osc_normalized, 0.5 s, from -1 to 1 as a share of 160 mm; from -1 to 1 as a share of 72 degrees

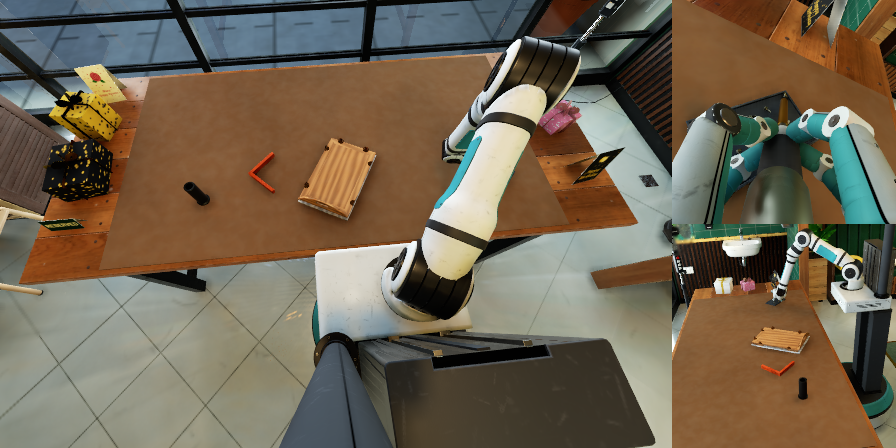R 491 -464 69, 4 -86 -51, -87 23 -45, 21, tips 0 -22 144, 17 -7 141, 10 13 141, -11 13 142, -20 -7 143. Base. Camera 0 179 836, 38 -4 -93, -10 -100 0

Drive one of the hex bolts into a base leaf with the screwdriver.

[-0.008, 0.005, -0.005, 0.008, 0.006, 0.010, 0.93, 0.000, 0.000, 0.000, 0.000, 0.000, 0.000, 0.000, 0.000, -0.007, 0.000, 0.000, 0.000, 0.000, 0.000, 0.000, 0.000, 0.000, 0.000]
